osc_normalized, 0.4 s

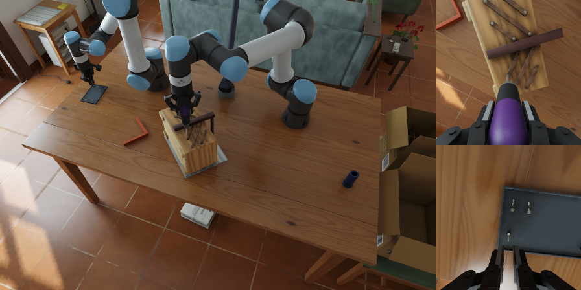R 217 -764 49, 0 0 -100, 97 22 0, 12. L 519 -4 366, 0 0 -100, -50 87 0, 35. Camera 1204 375 1169, -57 -20 -80, -34 94 0

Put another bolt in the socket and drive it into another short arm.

[-0.002, 0.006, -0.006, 0.000, 0.000, 0.000, 0.72, 0.000, 0.000, 0.000, 0.000, 0.000, 0.000, 0.40]
